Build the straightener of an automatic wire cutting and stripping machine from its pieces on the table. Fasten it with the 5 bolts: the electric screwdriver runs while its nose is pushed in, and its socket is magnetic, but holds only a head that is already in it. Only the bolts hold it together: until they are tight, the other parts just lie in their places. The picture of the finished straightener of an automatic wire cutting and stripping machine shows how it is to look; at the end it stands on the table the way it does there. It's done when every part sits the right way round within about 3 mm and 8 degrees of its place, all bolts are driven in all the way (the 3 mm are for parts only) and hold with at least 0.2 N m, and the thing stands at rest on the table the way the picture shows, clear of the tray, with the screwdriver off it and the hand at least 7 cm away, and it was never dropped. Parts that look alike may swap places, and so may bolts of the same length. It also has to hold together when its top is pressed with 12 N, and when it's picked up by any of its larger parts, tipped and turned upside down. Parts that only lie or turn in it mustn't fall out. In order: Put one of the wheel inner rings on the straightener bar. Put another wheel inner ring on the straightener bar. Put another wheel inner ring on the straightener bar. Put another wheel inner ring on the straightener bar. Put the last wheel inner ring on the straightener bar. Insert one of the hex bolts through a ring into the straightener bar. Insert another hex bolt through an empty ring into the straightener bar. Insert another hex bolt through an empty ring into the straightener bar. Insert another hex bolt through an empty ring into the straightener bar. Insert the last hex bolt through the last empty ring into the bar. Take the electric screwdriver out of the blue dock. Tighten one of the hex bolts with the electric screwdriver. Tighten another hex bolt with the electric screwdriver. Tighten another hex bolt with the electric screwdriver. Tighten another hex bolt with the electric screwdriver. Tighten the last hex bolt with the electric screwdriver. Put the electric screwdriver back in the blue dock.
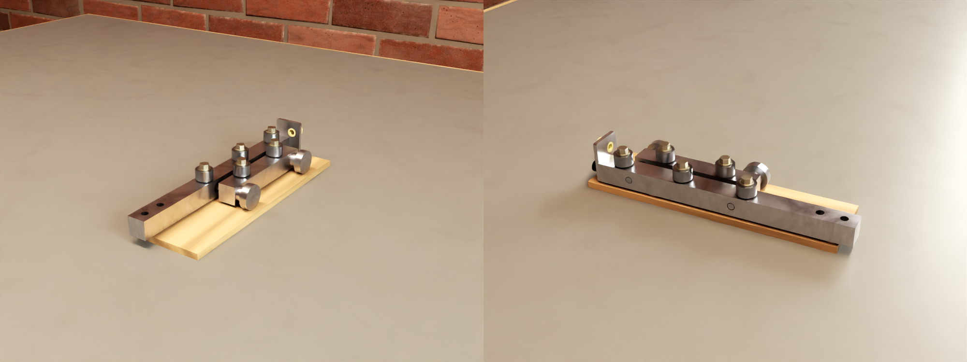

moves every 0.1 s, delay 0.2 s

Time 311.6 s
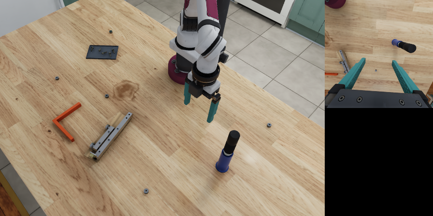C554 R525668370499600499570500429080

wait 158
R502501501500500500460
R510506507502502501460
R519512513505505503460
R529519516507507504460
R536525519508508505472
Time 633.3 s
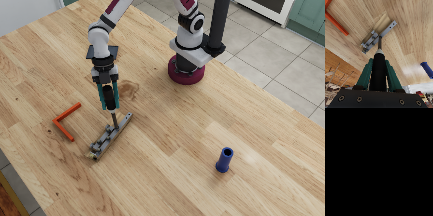C554 R454690389506591459599500516034

R499490500500509500500
R499489500500512500500
R499489500500512500500
R499489500500512500500
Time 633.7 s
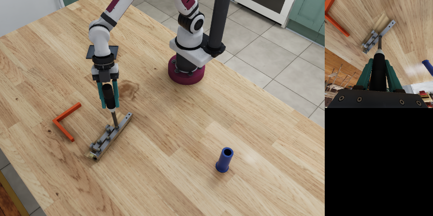C554 R453688389504591460600500509034

R499489500501512500500
R499493500501508500500
hold
hold
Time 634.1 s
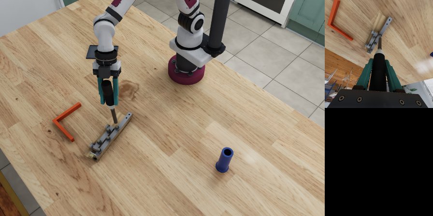C554 R453683389496592460600500490034

hold
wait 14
R500503500
R499510500
R499513500
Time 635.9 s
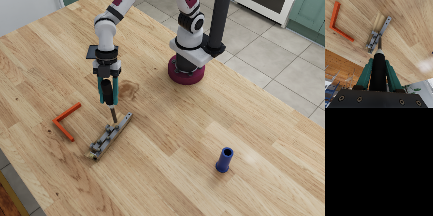C554 R453683389495592460599500488034

R499511500
R500508500
R500505500
R500503500
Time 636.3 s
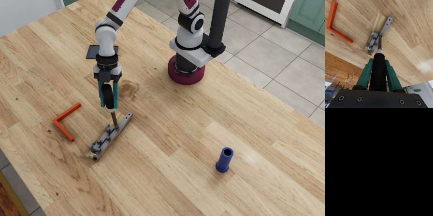C554 R452688389495592460599500488034

hold
R500501500
hold
hold
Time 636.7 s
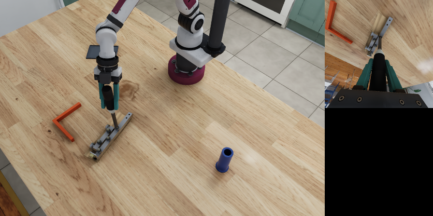C554 R452690389495592460599500488034

R501501501500500500500
hold
R501501500
hold
